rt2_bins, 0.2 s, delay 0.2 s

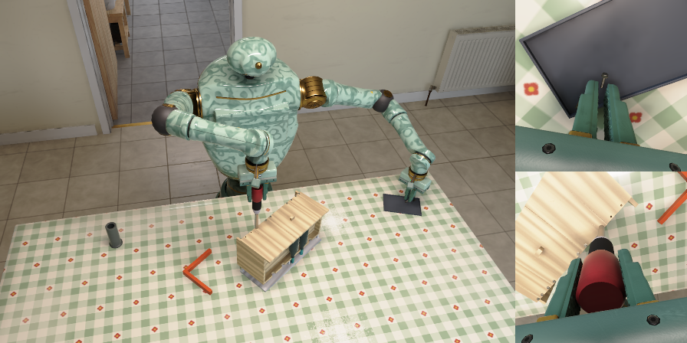R 518 -53 327, 2 0 -100, 1 -100 0, 36. L 334 616 23, 0 -1 -100, -83 -56 1, 8. Base. Camera 1487 -243 1318, -73 14 -67, 18 98 1

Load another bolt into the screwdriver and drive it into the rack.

0 128 128 128 128 128 128 255 128 128 126 128 128 128 234 128 128 128
